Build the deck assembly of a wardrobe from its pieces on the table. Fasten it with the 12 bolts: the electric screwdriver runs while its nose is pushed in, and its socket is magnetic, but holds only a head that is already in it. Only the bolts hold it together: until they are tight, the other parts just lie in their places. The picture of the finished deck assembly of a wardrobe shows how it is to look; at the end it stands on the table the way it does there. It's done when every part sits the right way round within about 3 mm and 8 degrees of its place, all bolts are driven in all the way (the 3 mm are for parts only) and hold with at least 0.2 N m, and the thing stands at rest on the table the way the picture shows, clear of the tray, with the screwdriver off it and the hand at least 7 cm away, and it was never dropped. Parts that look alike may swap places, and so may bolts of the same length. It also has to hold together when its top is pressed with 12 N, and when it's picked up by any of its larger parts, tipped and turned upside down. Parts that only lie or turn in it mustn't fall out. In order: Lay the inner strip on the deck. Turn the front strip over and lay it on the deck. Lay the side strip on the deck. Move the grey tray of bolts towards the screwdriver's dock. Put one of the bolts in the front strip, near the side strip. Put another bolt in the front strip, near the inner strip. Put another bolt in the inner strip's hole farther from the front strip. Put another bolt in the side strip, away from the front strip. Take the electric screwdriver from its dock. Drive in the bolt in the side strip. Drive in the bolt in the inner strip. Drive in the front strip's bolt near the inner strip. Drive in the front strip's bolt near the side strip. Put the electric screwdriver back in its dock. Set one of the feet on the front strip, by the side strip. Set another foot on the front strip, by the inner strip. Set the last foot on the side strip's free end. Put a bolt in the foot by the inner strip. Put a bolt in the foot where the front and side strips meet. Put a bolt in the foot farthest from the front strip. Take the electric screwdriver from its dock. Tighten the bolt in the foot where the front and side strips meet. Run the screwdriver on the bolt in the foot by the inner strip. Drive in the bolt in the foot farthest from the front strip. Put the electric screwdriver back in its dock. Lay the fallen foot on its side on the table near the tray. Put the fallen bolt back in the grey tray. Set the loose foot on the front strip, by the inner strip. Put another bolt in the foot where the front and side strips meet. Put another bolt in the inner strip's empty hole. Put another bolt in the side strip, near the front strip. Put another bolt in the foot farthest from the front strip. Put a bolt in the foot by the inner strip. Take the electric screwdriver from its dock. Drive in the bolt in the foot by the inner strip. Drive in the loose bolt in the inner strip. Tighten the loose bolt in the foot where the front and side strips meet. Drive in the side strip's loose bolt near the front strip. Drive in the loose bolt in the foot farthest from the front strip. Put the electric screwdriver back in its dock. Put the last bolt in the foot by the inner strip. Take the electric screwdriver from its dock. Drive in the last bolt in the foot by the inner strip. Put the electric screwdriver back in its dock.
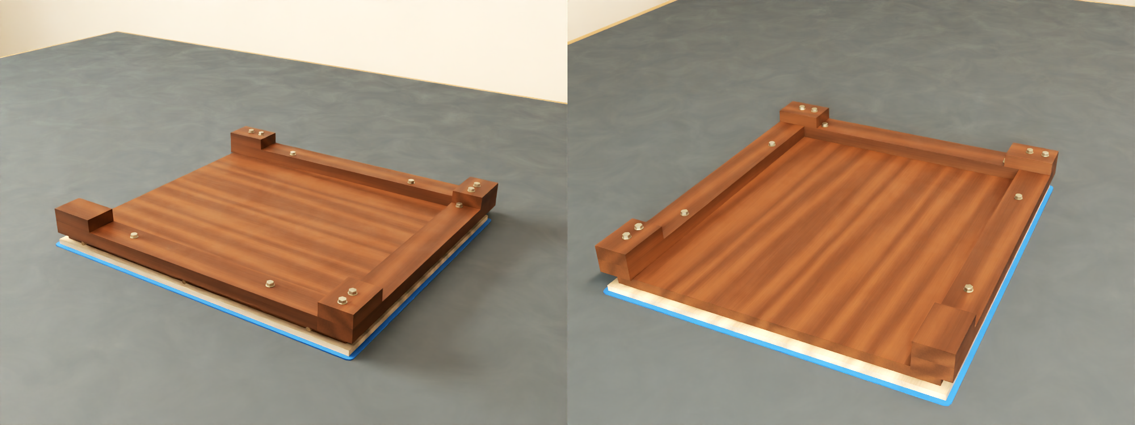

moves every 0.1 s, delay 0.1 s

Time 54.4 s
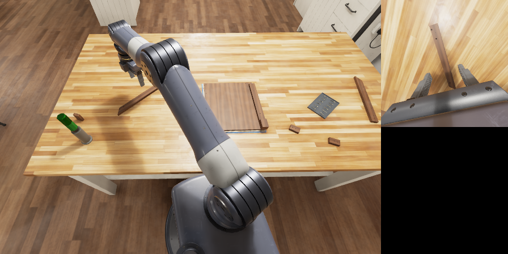C559 R436653402500600500569500428068e483575334

hold
hold
hold
hold
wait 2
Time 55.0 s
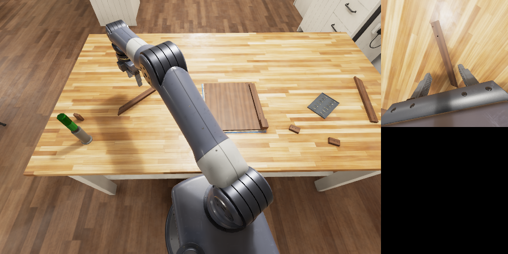C559 R435653402500600500569500428068e483576335

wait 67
R501500499500500500490
R501505499
R501513498500500500482
R502524497
R502532497500500500495
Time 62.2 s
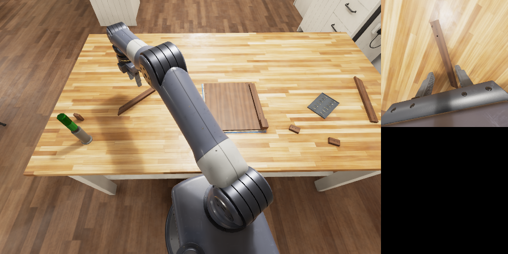C559 R435656402500600500569500428049e483577335

R502535497
R502533498
R502528499
R501523499
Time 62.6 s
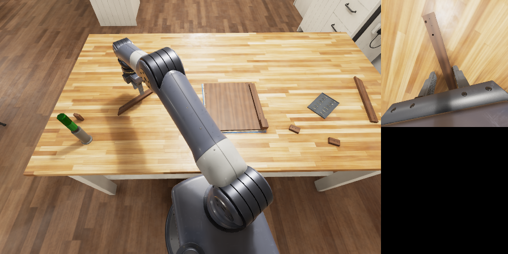C559 R435671401500600500569500428044e481582337

R501516499
R501513498500499500500
R501508499
R501504500
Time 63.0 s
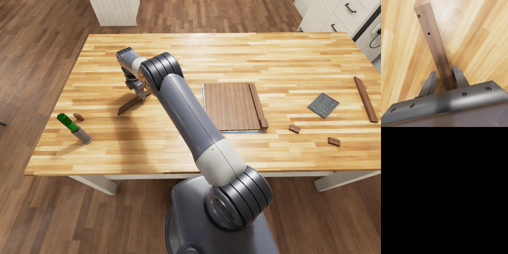C559 R436680401500600500569500428044e480586338

hold
hold
R501499499500500500474
hold
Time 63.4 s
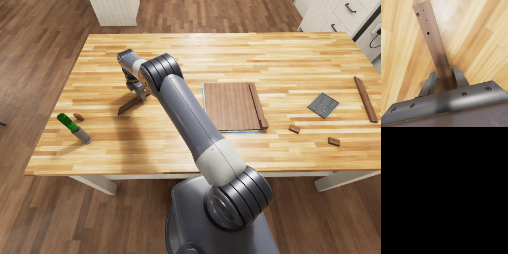C559 R436681401500600500570500428042e480587338

hold
hold
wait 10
R501498499
R501496499
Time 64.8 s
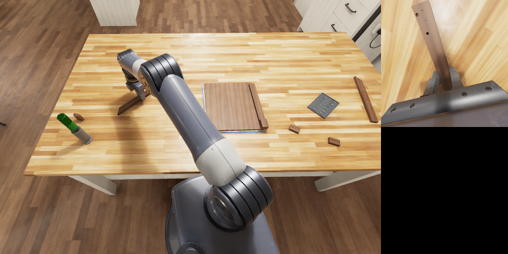C559 R436681401500600500570500428028e480587338

R502492499
R505488495
R509485491
R514484484500501500500
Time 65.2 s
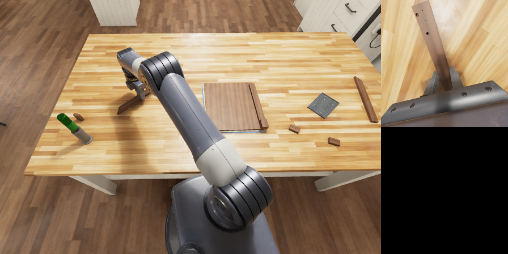C559 R437678399500600500570500428028e481581336

R519486478
R524491471500501500500
R527496466
R530500463500501500500
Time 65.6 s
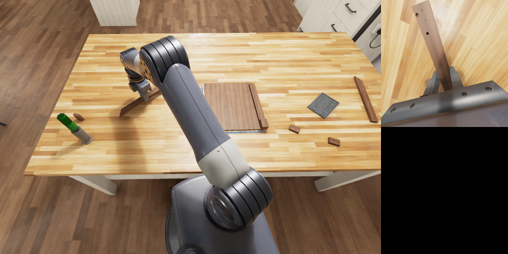C559 R444674391500600500569500427028e485569332

R529503465
R524506472499501500500
R518508479
R511510488
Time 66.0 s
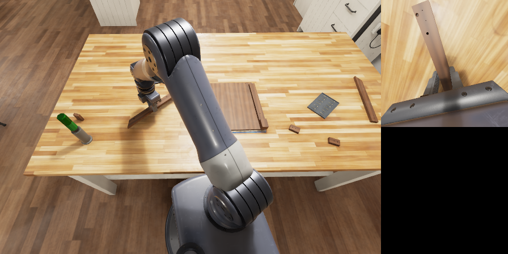C559 R455675376500600500568500426028e490558326

R505510493
R502509496
R501507498
R501505499
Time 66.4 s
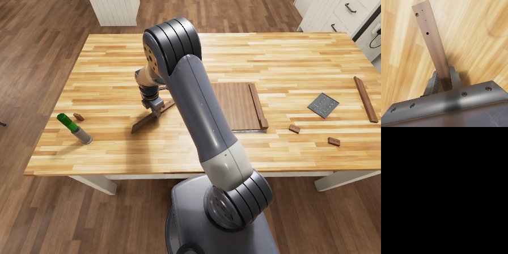C559 R458680373500600499567500426028e490559326

R501503499
hold
hold
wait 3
R501500499500500500515
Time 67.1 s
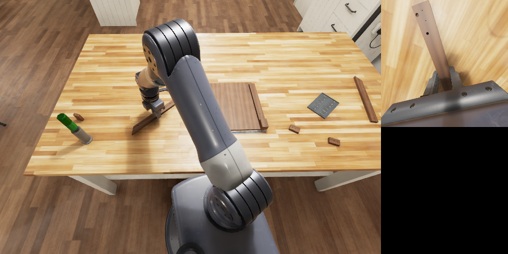C559 R458681373500600500567500426028e490559327

hold
hold
hold
hold
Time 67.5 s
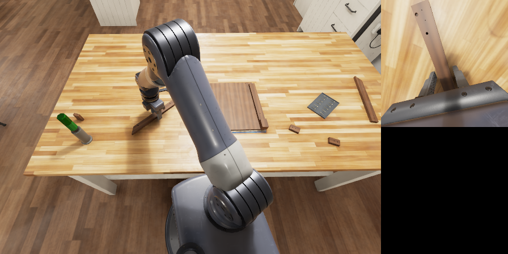C559 R458681372500600500567500426043e490559327

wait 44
R500498500
R500495499500500500505
R502490500500501501500
R504486501499501501505
R508482505496502501500
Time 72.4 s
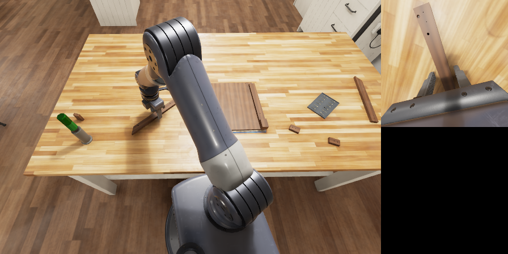C559 R459679373500600499567500426050e490558326

R513478510492503502504
R519477515488504505500
R524479518484504509503
R528481522482504512500
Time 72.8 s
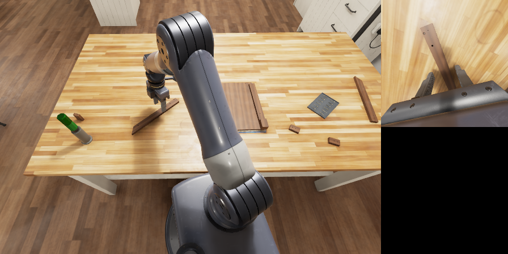C559 R465670378494599486564493423056e497556328

R530482525482503515503
R530481525484501519500
R530480524486500522500
R526481522489499521500
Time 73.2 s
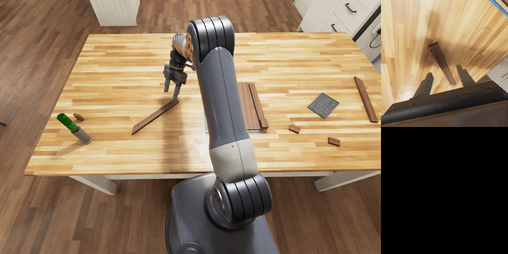C559 R477661389469587462564490424060e510563340

R522483519491498519500
R516487514494498515500
R510492509497499511500
R505495505499500506500
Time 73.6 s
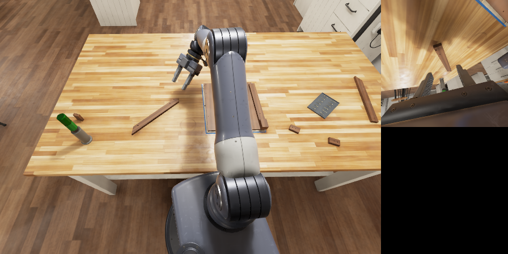C558 R487650401450572452568498427060e523569354

hold
hold
hold
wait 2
R501499499500500501500
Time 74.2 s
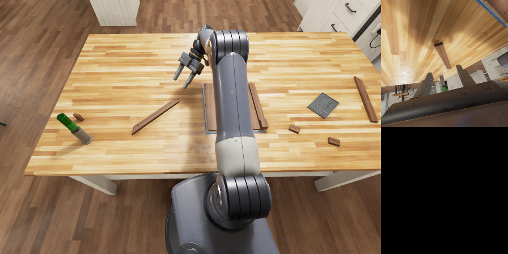C559 R487654397447570452567500426060e524576349

hold
hold
R500500499
hold
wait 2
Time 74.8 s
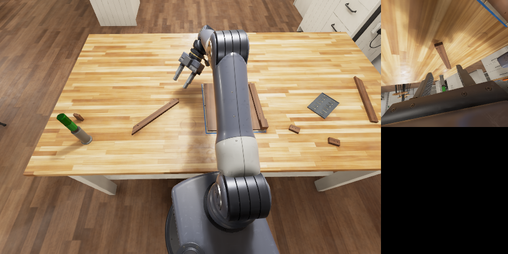C559 R487654397446569452567501426060e524576350

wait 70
R500501499500500500493
R498505499
R495513497500500500492
R492523493
R490530490
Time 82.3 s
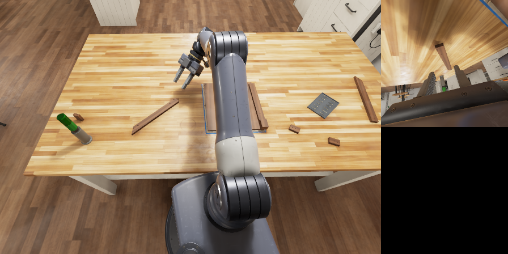C559 R485657397446569452567500426046e523578350

R489533489
R490531490
R492526493
R495520496500500499503
